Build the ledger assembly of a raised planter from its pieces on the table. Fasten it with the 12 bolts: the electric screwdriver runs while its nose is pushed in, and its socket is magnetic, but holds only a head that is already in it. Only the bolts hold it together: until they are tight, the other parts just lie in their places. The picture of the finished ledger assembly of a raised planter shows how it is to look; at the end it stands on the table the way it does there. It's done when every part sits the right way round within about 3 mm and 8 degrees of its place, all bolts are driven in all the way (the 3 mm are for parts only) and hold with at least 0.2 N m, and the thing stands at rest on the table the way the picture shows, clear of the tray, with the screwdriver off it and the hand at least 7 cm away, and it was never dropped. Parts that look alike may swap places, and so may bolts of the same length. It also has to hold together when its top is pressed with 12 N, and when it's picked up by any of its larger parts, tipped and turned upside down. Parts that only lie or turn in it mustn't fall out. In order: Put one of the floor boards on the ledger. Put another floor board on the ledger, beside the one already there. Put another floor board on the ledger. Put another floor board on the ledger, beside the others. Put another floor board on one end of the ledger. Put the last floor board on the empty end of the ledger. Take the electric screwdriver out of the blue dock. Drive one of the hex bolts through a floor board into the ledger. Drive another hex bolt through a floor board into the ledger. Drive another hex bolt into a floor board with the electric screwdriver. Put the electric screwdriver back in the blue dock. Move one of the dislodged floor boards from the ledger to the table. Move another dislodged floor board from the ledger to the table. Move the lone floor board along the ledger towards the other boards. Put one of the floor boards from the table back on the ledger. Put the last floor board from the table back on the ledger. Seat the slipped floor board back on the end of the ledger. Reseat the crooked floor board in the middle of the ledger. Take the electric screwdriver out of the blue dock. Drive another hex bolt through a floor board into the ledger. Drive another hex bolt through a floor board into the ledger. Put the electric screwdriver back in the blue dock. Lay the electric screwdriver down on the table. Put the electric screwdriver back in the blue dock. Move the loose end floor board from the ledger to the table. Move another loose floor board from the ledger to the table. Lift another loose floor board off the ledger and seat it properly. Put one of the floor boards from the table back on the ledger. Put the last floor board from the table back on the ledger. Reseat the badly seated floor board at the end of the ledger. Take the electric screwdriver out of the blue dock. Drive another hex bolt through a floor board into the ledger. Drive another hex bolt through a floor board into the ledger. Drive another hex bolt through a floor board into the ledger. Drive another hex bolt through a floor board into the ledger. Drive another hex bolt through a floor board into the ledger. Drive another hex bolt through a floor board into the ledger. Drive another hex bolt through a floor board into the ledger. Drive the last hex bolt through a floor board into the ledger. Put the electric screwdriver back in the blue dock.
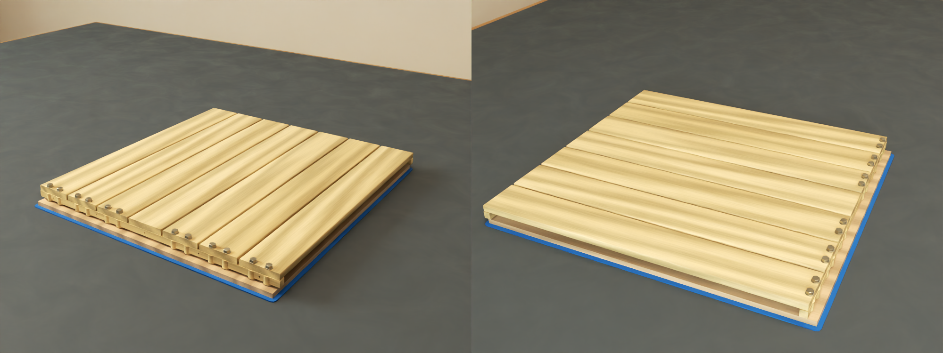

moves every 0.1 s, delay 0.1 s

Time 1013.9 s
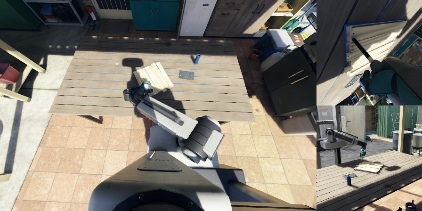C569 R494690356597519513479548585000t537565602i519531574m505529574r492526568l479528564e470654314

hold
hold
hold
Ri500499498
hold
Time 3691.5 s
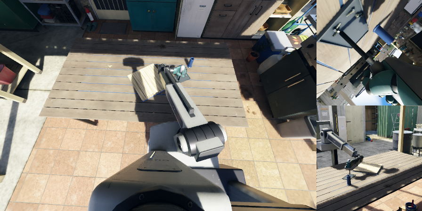C569 R563689393583504444555518582000t535565603i518532574m505529574r491526568l481527569e513669377

R501489507496496501500
R501488513492493502500
R501489517488490502500
R501491518487489502500t499503498l501500480
R500494519487488502500
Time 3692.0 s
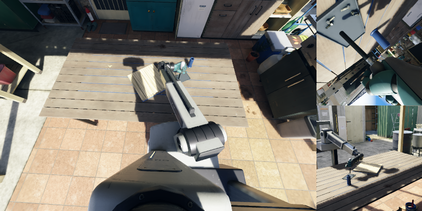C569 R564684400589498455543533584000t535565602i518532574m505529574r492526568l481527569e513663378

R500496519487487502500
R499498518487487502500
R499500518486488502500
R498502518486488503500
R498503518486488503500l502501480
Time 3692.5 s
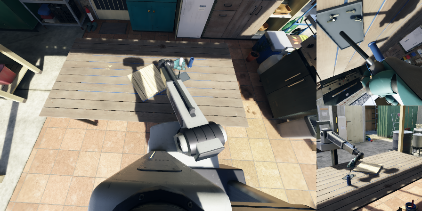C569 R562684412598492481521558579000t536565602i518532574m505529574r492526568l480527569e514660379

R497504517487487502500
R495506517487487503500
R494507516486488503500l502501479
R493507516486488503500
R492508515487488503500
